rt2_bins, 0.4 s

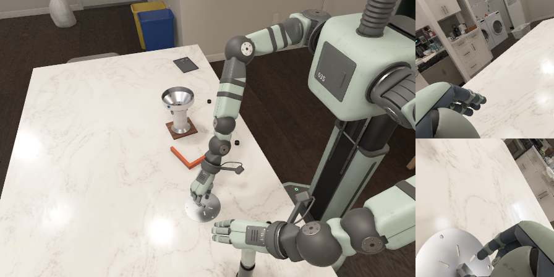R 551 71 797, 1 1 -100, 84 55 2, 14, tips 13 21 105, 13 58 105, 5 37 63, -8 34 55. L 539 314 1027, -1 -45 -89, -92 36 -17, 81, tips 13 9 104, 18 -86 105, 4 -88 105, -10 -88 102. Base. Camera 691 588 1613, -21 -68 -70, -95 30 -1

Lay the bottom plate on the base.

0 128 128 124 128 128 128 238 128 133 128 128 124 127 128 128 126 128 128 126 128 128 128 128 128 128 0 128 128 128 128 128 128 128 128 128 128 128 128 128 128 128
